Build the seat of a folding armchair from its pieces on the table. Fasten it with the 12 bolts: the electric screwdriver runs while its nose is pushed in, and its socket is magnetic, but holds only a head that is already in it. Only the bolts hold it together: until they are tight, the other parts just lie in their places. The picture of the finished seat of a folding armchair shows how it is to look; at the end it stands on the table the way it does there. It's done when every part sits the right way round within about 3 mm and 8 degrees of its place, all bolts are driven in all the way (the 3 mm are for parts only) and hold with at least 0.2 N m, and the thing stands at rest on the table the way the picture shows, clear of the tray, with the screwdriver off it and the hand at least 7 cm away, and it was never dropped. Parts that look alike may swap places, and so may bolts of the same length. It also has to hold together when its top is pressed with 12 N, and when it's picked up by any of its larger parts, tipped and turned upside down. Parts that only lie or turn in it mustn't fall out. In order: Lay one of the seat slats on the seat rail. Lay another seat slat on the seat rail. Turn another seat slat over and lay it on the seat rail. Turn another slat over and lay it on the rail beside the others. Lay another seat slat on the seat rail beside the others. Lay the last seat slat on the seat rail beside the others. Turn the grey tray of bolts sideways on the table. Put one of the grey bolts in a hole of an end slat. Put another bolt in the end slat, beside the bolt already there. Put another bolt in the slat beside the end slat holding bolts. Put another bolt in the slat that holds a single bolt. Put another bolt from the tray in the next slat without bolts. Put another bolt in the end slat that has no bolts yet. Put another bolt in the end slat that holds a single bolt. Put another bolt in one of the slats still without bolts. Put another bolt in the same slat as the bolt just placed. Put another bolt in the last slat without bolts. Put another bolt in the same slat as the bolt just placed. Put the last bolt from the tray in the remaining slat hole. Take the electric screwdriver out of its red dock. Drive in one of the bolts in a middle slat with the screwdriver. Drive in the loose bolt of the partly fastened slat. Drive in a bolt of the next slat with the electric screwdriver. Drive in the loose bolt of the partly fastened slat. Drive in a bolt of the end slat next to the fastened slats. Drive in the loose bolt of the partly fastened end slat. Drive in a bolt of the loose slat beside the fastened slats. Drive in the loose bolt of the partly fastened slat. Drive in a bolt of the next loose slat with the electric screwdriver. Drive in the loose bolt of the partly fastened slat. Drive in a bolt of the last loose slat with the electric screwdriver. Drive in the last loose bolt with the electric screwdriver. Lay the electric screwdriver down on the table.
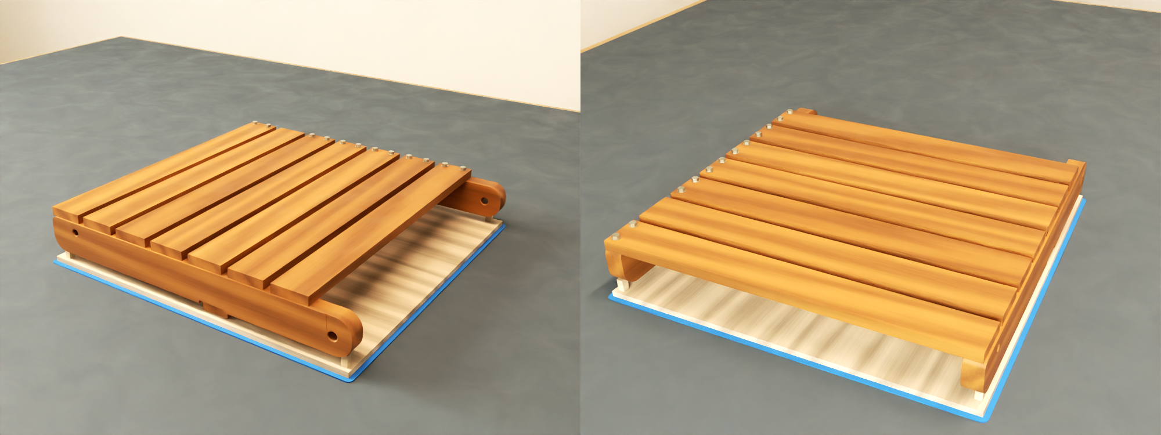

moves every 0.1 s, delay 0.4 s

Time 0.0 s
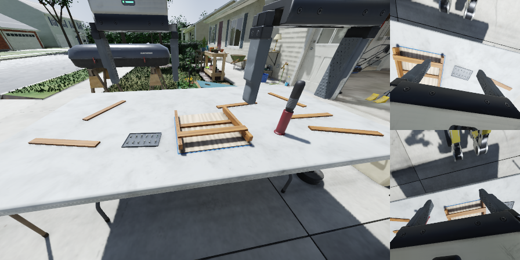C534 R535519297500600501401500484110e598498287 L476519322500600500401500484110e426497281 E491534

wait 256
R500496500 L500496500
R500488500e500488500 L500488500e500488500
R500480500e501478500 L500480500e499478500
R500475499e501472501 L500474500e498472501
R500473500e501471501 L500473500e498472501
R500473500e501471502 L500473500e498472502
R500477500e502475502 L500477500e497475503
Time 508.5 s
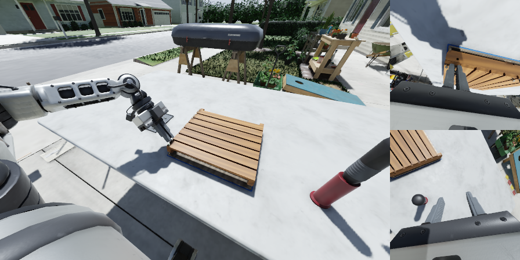C540 R609528301503578562566452558052e626526210 L480586336555579473545500589006e396537304 E528540

hold
hold
hold
hold
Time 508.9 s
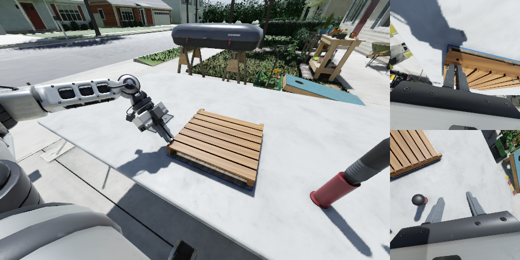C540 R609528301503578562566452558052e626526210 L480586336555579473545500590006e396537304 E528540

hold
hold
L500500500500500500514
L500500500500500500503
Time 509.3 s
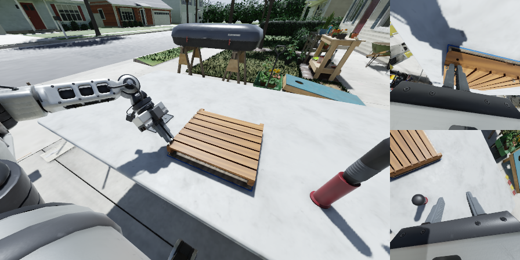C540 R609528301503578562566452558052e626526210 L480586336555579473545500590006e396537304 E528540

L500498500
L500492500
L499487502501500501500
L497487507503499506500
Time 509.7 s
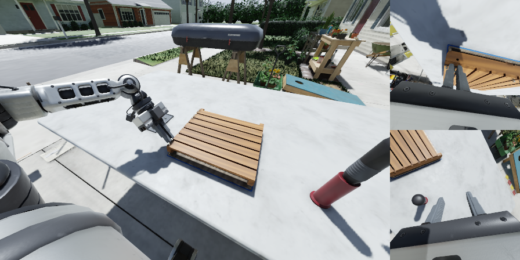C540 R609528301503578562566452558052e626526210 L480586336555579473544500590020e396537304 E528540

L494492513505499511503
L491500518506500514500
L489506520507500517500
L489507521509500518500e514496514
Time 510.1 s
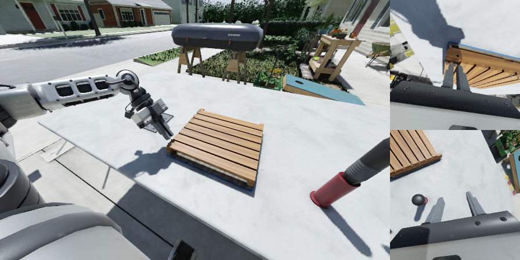C540 R609528301503578562566452558052e626526210 L479583337554580474544500590009e396536304 E528540

Re500499499 L489507521509500518500
L489507521509500517500e514496514
L488507522509500518500
L489505522509500518500
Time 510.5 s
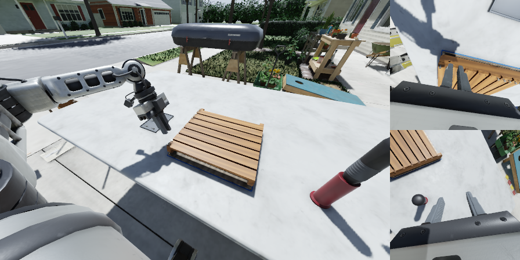C540 R609528301503578562566452558052e626526210 L476583344535592482544501590012e400536308 E528540

L488507520508500518500
L489505521508500517500
L488504521509499517500
L488505521509500517500e517496511
